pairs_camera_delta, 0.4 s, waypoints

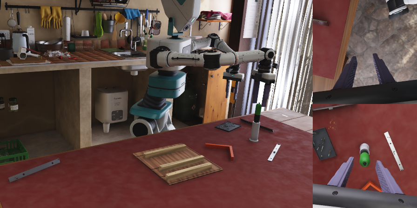R 543 -6 1780, -6 96 28, 41 28 -87, 60. L 499 -47 2259, -5 95 30, -86 -20 48, 43. Base. Camera 702, 5 -95 -29

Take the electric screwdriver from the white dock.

R: position x=-1 y=+11 z=+3 rotation rx=+0.0 ry=+0.0 rz=-0.1 | L: position x=+0 y=+0 z=+0 | base forward=+0 left=+0 turn_left=+0.0
